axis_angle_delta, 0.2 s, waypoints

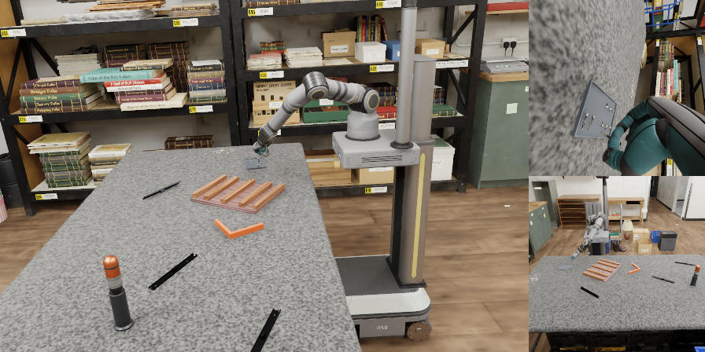R 486 -164 70, -36 -52 -77, 82 -57 0, 0, tips 15 33 90, 16 44 91, 6 37 58. Base. Camera 474 1844 743, 1 -93 -36, -100 1 -6

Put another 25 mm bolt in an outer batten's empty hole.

position: -0.4 1.3 0.1; rotation: -0.77 0.52 0.37 9.4; thumb: 0.1 0.1 0.0; index: 0.0 -0.2 -0.1; middle: 0.0 0.0 0.0
base: 0.0 0.0 0.0
